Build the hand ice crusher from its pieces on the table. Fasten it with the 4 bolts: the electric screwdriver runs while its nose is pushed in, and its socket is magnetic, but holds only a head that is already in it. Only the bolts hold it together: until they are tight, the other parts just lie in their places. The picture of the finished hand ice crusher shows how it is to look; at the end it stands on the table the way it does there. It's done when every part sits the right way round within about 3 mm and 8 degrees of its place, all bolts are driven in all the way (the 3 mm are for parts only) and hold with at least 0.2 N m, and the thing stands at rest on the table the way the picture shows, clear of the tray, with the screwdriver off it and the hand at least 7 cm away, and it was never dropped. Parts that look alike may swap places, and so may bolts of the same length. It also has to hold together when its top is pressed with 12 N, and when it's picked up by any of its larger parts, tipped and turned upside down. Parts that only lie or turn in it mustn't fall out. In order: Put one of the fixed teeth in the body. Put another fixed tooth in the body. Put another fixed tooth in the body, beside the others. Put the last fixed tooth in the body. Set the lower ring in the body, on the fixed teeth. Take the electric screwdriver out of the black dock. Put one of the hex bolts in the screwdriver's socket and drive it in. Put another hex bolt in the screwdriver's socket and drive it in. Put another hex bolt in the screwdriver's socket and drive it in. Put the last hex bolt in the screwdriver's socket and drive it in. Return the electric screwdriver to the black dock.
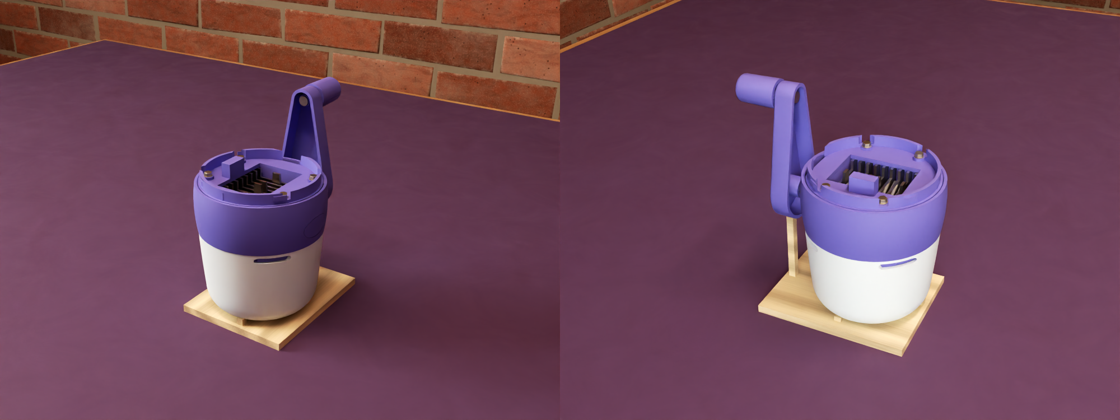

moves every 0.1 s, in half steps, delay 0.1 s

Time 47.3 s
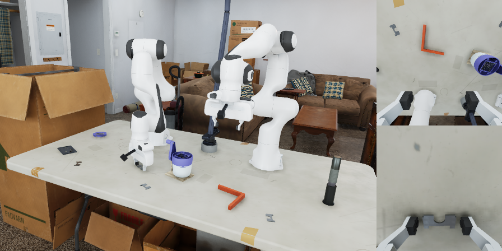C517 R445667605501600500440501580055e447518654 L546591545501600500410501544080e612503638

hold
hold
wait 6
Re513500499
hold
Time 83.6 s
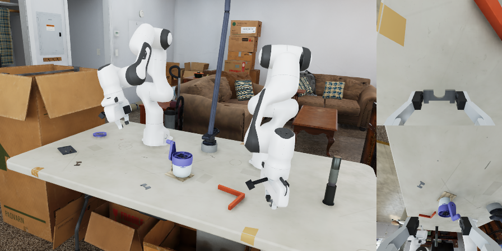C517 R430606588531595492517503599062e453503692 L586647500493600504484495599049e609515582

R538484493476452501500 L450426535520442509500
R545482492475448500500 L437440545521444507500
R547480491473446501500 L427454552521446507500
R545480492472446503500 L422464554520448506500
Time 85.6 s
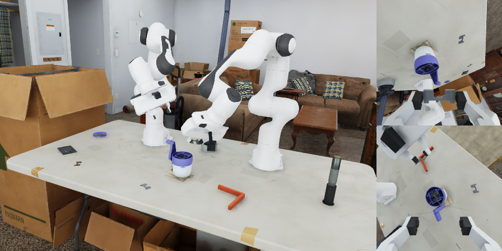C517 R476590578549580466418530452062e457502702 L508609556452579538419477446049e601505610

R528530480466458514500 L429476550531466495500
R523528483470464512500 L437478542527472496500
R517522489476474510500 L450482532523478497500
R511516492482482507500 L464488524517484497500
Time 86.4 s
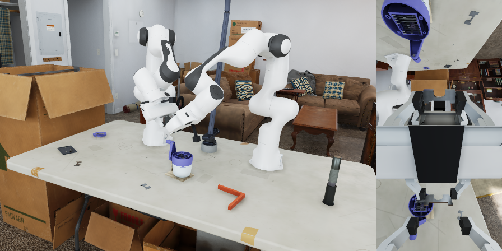C517 R483598573552576461439501420062e457503694 L490603568444571544439500421049e598506610

hold
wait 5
R503502497
R510506493
R514510492
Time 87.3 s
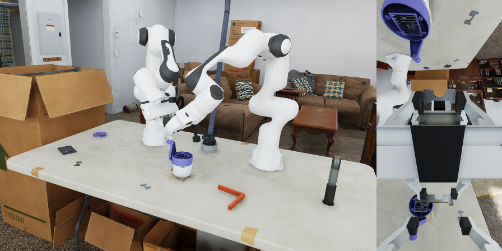C517 R483598573552576461439501421062e457503693 L490603568444571544439500421049e598506610

R516512490
R513510490
R510510493
R506508494500500500476
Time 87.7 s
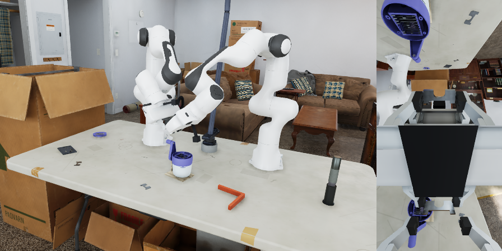C517 R486600571552576461439501421062e458503689 L490603568444571544438500421049e598506610

hold
hold
hold
hold
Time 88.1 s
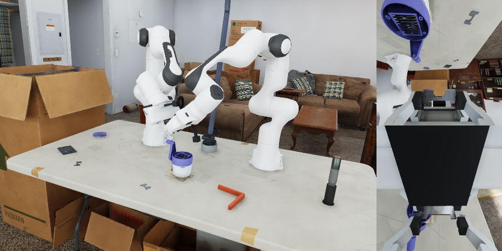C517 R487601570552576461439501420049e458504688 L490603568444571543439500421049e598506610

hold
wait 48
L500500500500500500515
L500500500500500500513
R500500500
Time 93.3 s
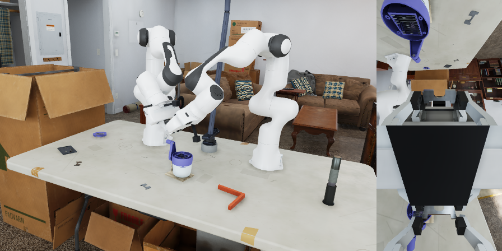C517 R487601570552576461439501421049e458504688 L490603568444571543439500421064e598506610

L500500500
R501500501
R497496508503500503500 L507490496
R494492517507500507500 L516480487
R503508525517500520500 L534468475497500497500
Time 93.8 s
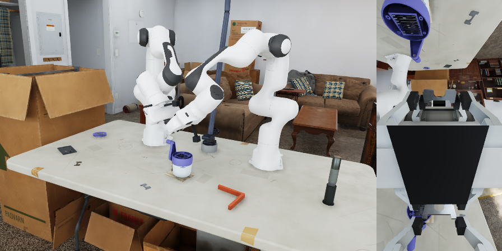C517 R486601571551577462439501421049e458503690 L491602568444571544439500421062e599505611

R515532533525500534500 L550466465496500496500
R527548536531500543500 L564470457493500490500
R529552538534502546500 L571480453492500486500
R531556540535502547500 L578490448487500484500
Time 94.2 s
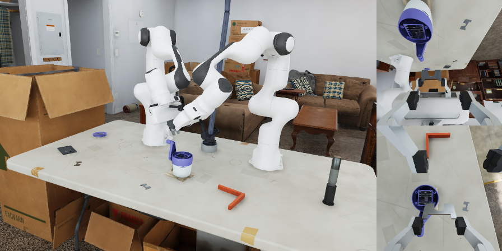C517 R490607578530593478438502421049e460504689 L502596560448575541439500421062e604504617

R531558540534500546500 L581502448487502484500
R521558533529500538500 L584514448487500481500
R514558523520500528500 L584522448487500481500
R510556513511500517500 L583524450487500481500
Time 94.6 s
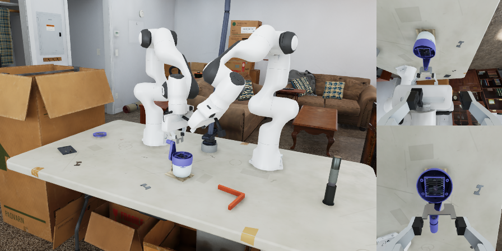C517 R495619586501600500437500422049e461506679 L519597549457584533439500421062e607503619

R507554507507500510500 L581528454487500481500
R503544503 L578528454487500484500
R501534501 L577526455487500484500
R500518500 L571524458489500483500
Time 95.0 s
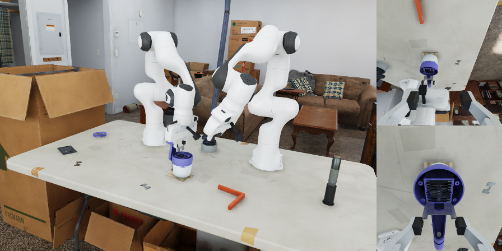C517 R496630587494600504437500422049e461509671 L536602539467591526439500421062e609503618

R499508501 L558520465492500486500
R500500500500500500500 L544516474493500490500
L531512480493500493500
L517506489
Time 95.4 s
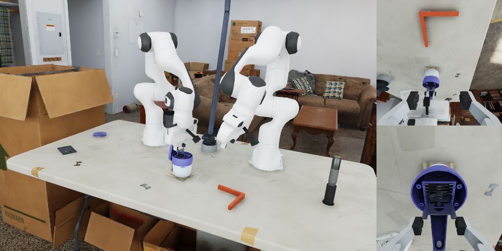C517 R496631587494600505437500422049e461509671 L547606533474594520439500421062e609503617

hold
hold
hold
hold
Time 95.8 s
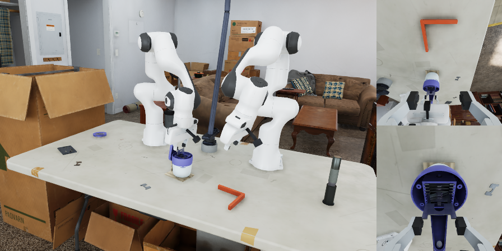C517 R496631587494600505437500422049e461509671 L549607532476595519439500421062e610503617

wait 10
R500502500
R500508500501502501500
R500510500
R500508500
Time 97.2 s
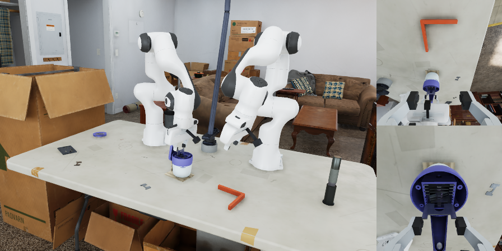C517 R496633587493600505436500423049e461509670 L549606532476595519439500421062e609503617

hold
R500500500
hold
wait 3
R500504500501500501500
